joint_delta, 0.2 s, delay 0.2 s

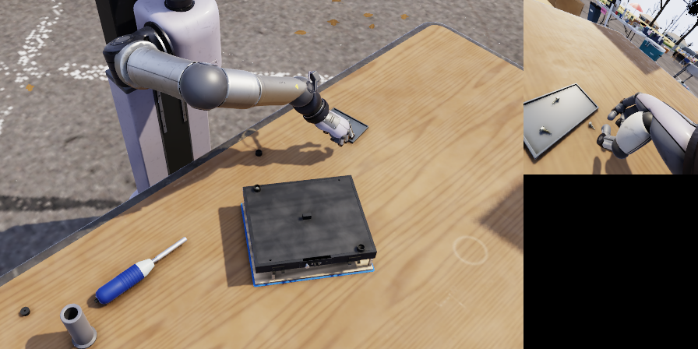R joints 112 3 60 107 -121 -40 111, 408 196 792, -15 27 -95, 93 36 -4, 4, tips 14 27 91, 15 51 92, 6 36 62, -8 34 56. Torso joints 645. Base. Camera 991 -598 1788, -47 44 -77, 67 75 1

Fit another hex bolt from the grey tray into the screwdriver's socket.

R494498498501488491517501t500500500i500499500m500500500r500500500 B500500500
